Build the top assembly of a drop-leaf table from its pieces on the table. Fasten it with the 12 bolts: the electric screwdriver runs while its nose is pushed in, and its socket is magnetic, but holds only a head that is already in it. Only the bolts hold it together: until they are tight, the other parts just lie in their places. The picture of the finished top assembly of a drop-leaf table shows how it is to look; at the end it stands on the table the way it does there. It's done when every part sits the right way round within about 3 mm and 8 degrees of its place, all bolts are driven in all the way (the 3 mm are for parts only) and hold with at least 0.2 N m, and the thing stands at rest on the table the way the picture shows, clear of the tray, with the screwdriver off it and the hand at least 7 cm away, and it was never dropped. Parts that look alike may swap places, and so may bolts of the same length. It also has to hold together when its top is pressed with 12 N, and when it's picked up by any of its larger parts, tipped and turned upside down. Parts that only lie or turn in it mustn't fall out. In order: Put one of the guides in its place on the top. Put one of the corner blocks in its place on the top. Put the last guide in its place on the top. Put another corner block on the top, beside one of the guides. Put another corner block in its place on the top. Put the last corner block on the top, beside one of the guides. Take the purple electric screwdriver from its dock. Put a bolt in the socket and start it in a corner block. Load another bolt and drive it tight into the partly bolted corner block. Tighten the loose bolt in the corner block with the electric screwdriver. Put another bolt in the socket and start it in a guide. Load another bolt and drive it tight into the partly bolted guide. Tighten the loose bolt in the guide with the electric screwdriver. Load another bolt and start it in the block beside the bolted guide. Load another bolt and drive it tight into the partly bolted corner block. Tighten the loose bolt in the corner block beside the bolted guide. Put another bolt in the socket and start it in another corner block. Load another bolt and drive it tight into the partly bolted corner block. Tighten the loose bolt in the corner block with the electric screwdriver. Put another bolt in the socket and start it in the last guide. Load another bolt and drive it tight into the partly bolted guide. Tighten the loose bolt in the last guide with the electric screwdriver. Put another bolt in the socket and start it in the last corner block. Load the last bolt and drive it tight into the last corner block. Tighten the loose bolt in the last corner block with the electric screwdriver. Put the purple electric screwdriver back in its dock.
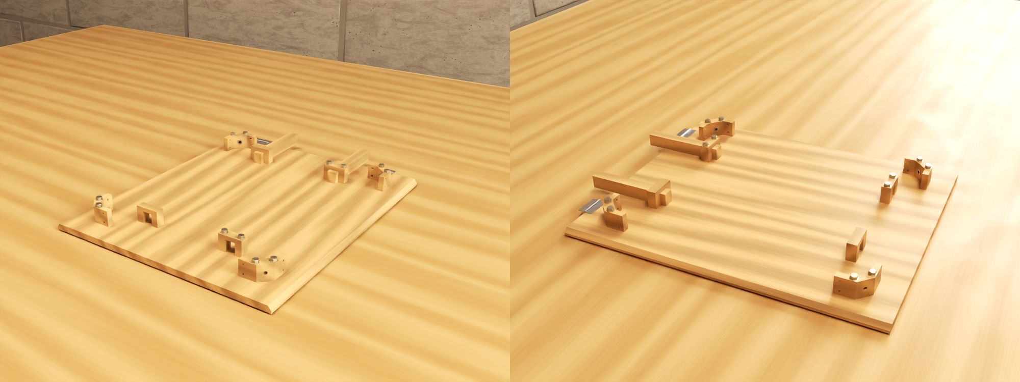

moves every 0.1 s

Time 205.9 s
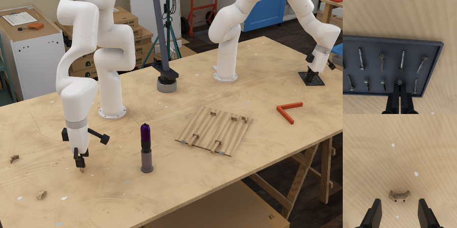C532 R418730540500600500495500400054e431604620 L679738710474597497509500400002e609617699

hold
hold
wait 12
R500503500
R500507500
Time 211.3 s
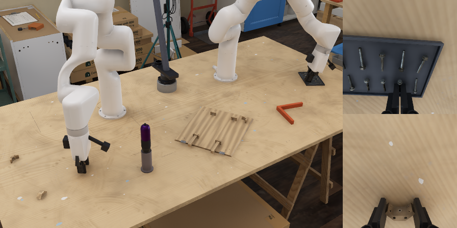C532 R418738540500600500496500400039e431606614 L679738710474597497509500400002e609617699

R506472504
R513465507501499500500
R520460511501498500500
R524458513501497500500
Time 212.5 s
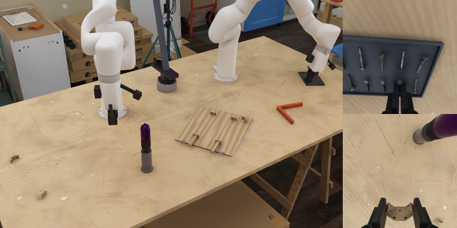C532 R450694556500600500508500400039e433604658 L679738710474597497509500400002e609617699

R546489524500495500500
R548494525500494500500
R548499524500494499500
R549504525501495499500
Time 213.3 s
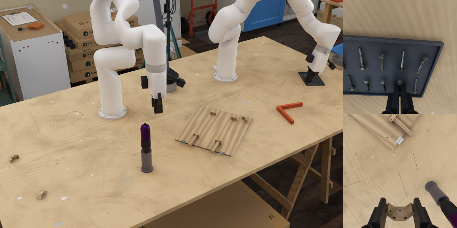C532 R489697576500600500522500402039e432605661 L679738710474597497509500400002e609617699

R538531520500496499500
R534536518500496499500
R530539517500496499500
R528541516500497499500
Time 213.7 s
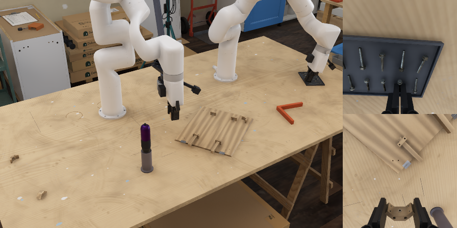C532 R504710583500600500528500404039e437602650 L679738710474597497509500400002e609617699

R527543515499497499500
R525540513499497499500
R520535510
R513528505
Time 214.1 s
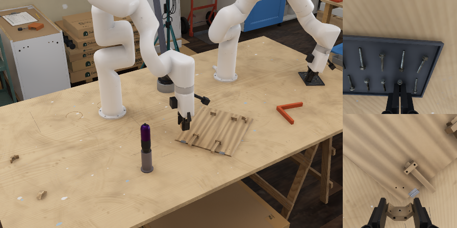C532 R514727588500600500531500405039e444603634 L679738710474597497509500400002e609617699

R505522503500499499500
R501513500
hold
hold
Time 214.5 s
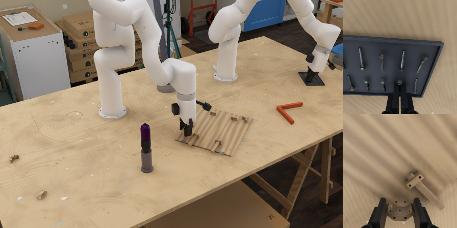C532 R516733589501600500532500405039e447604628 L679738710474597497509500400002e609617699

hold
R500500500
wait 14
R500502500
R500506500
R499509500
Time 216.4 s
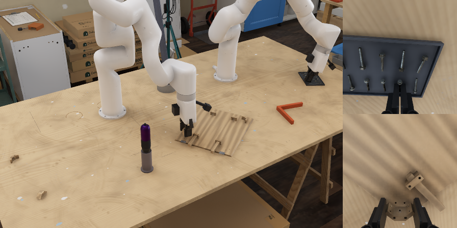C532 R516734589501600500532500405039e447604626 L679738710474597497509500400002e609617699

R500508500
R500506500
R500504500499500500500
R500502499
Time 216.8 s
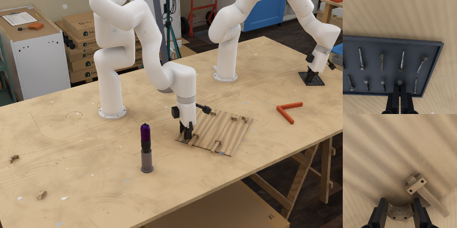C532 R515737589501600499532499405039e448605624 L679738710474597497509500400002e609617699

R500502500
hold
R500501500
hold
hold
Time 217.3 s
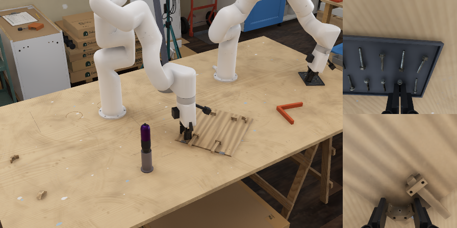C532 R515737589501600499532499405039e448605623 L679738710474597497509500400002e609617699

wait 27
R500500500500500500515
R500500500500500500505
hold
hold
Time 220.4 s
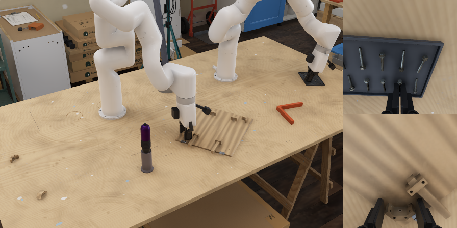C532 R515737589501600499532499405044e448605623 L679738710474597497509500400002e609617699

R500498499
R500491499
R499482497500501500500
R497472492500505500500
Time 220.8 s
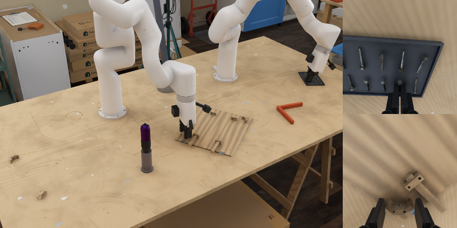C532 R515734589501600499531499405045e447604627 L679738710474597497509500400002e609617699

R493464486500510500500
R489459479501514500500
R485458474501518501509
R484456471501520501500
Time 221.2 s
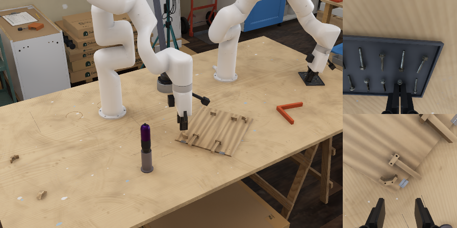C532 R511718581501600499513499401045e441602639 L679738710474597497509500400002e609617699

R484453470500521500500
R483454469501521500500
R483454469501521501500
R483456469501520501500e501501505
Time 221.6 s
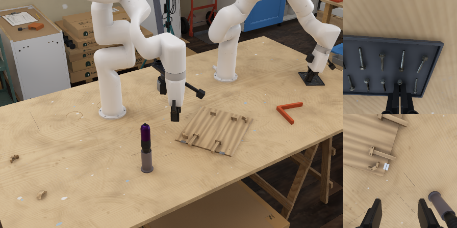C532 R504699569501600500484500401054e438602646 L679738710474597497509500400002e609617699

R482455469500521500500
R480457469500522500500
R477459470501524501500
R471461471501527501500
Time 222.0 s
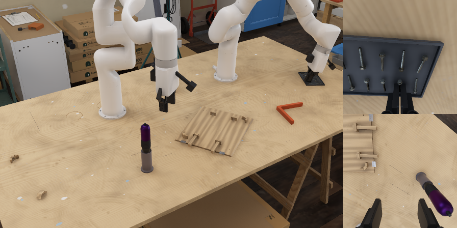C532 R496681556501600499453500412054e439602646 L679738710474597497509500400002e609617699

R464466475501529501500
R459472476500531500500
R454478477500533500500
R451486481501533500500
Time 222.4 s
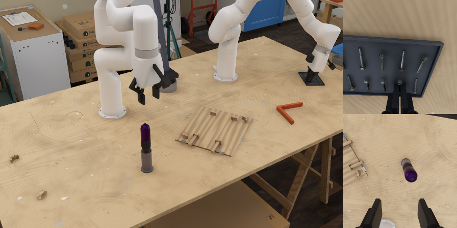C532 R479669546501600499420500440054e439602646 L679738710474597497509500400002e609617699

R447490483501534500500
R447495487500532500500
R447497488500533501500
R446499489500533500500
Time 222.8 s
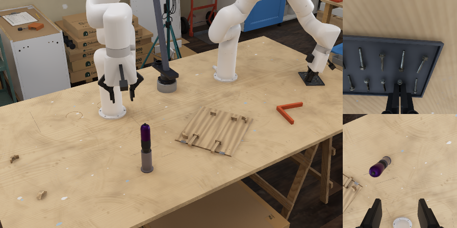C532 R457666541501600499401501485054e438602646 L679738710474597497509500400002e609617699

R446501490501533500500
R445500492500532500500
R445500492500533501500
R445500492500533500500
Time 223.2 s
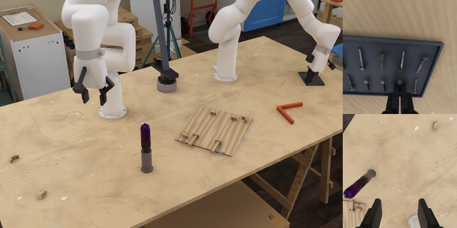C532 R434666537501600499405501532054e437602644 L679738710474597497509500400002e609617699

R446502492500532500500
R443506492500533500500
R444511494500533500500
R447515497500531500500
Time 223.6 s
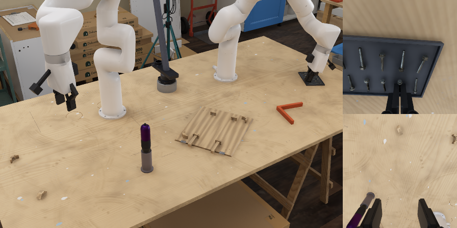C532 R411668534501600499431501572054e435602639 L679738710474597497509500400002e609617699

R449519501500530501500
R451524504500529501500
R454528506500528500500
R459533509500525500500
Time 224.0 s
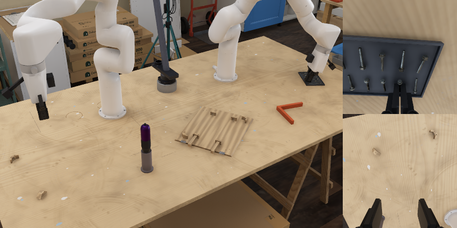C532 R390677536501600499467501594054e431602634 L679738710474597497509500400002e609617699

R462539512500524500500
R466542513500522501500
R465543514500521501500
R467543515500519500500
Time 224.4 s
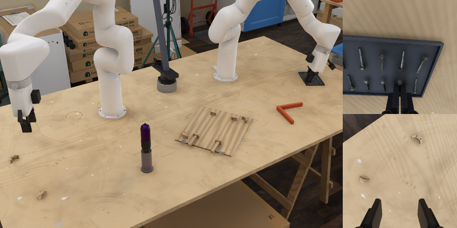C532 R375694541500600500499500600054e427603629 L679738710474597497509500400002e609617699

R466542516499520500500
R466541517499520501500
R465542517500520501500
R467542515500519501500e479508483
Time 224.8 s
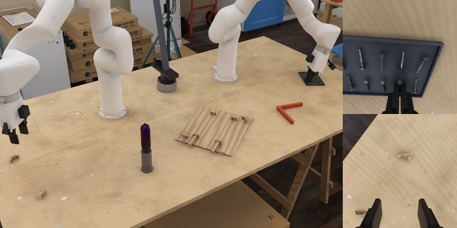C532 R360712548500600500528500596054e421605623 L679738710474597497509500400002e609617699

R469540513499518501500
R476536510499515500500
R485529507499510500500
R491522504500505501500
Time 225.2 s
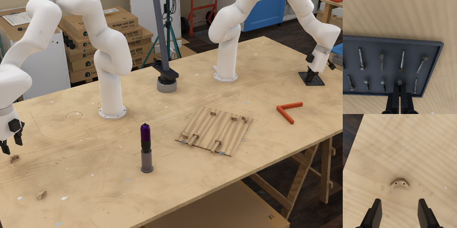C532 R350727553501600500548500587054e413609616 L679738710474597497509500400002e609617699

R496514502500502501500
R500507499
hold
hold
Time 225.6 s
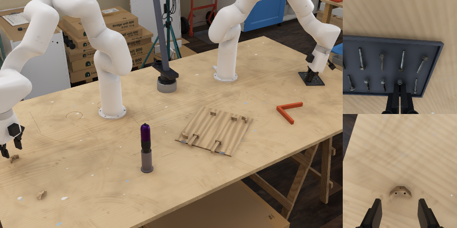C532 R349731554500600500550500587054e411610614 L679738710474597497509500400002e609617699

hold
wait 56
R500502500
R500506500
R501511500
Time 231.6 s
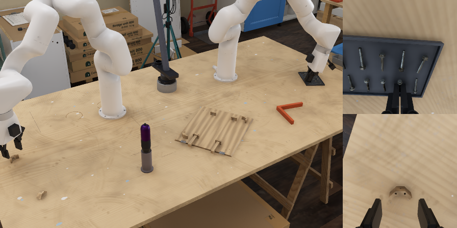C532 R349732554500600500550500587054e411610614 L679738710474597497509500400002e609617699

R501514501
R501514500499501500500
R500512501
R500510501
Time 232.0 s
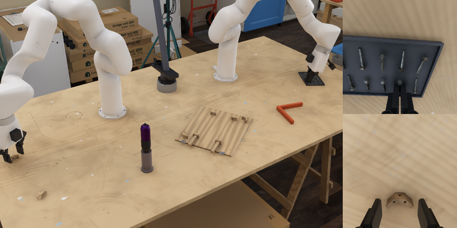C532 R349737554500600499551501586054e409612611 L679738710474597497509500400002e609617699

R499507501500500500500
R500505500
R499502499
hold
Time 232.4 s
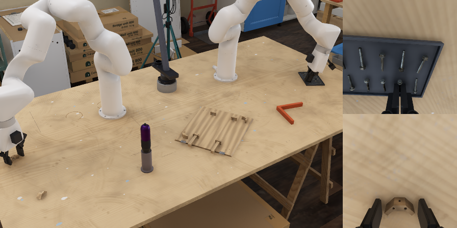C532 R349739554500600499551501586054e408613610 L679738710474597497509500400002e609617699

hold
R500499500500500500460
R500499500500500500460
R500500500500500500460
hold
